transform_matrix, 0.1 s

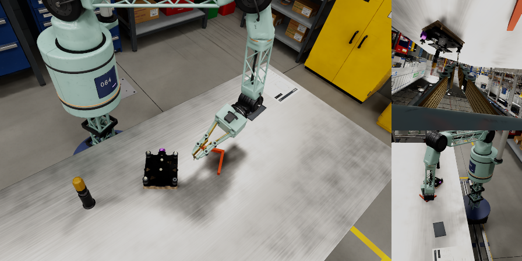R 651 -53 142, -24 -93 -28, 97 -21 -13, 11. Base. Camera 877 -629 1011, -26 59 -76, 86 50 9
matrix: -0.065 0.969 -0.239 0.651 0.307 -0.208 -0.929 -0.053 -0.950 -0.134 -0.284 0.142; gripper: 0.011
base: 0.000 0.000 0.000

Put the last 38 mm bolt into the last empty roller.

matrix: 0.005 0.956 -0.292 0.638 0.176 -0.288 -0.941 -0.103 -0.984 -0.047 -0.170 0.147; gripper: 0.000
base: 0.000 0.000 0.001
